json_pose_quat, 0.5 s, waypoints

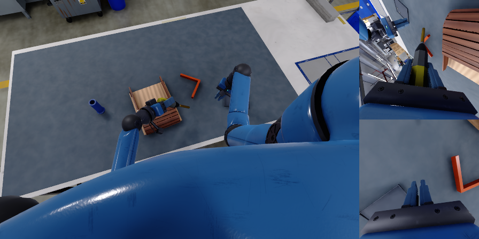R 468 -359 56, 5 27 -96, 72 66 22, 11. L 450 -67 193, 50 -72 -47, 35 67 -66, 38. Base. Camera 85 -16 880, 35 -10 -93, -28 -96 0
{"right": {"position": [0.468, -0.359, 0.056], "rotation": [0.032, -0.389, -0.911, -0.134], "gripper": 0.011}, "left": {"position": [0.450, -0.067, 0.193], "rotation": [0.316, 0.053, 0.857, -0.403], "gripper": 0.038}, "base": [0.000, 0.000, 0.000]}

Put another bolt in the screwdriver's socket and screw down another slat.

{"right": {"position": [0.468, -0.475, 0.040], "rotation": [0.009, -0.457, -0.888, -0.043]}, "left": {"position": [0.450, -0.067, 0.194], "rotation": [0.316, 0.052, 0.857, -0.404], "gripper": 0.028}}
